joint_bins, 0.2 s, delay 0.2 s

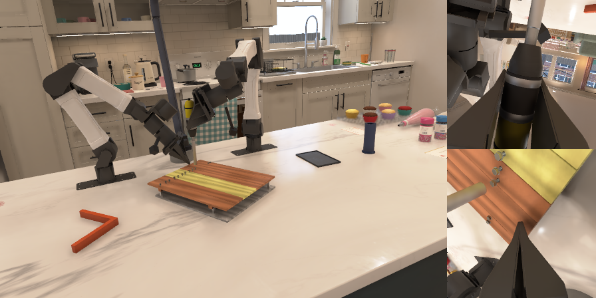R joints 79 -24 153 11 100 -79, 184 -34 53, 28 59 -76, -32 -69 -65, 0. L joints 41 -5 112 32 30 -45, 235 -27 190, -32 -87 -38, 94 -35 0, 32. Camera 1169 -317 412, -88 38 -30, 41 91 -7

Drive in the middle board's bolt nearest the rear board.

128 128 128 128 128 128 0 128 128 128 127 128 128 74
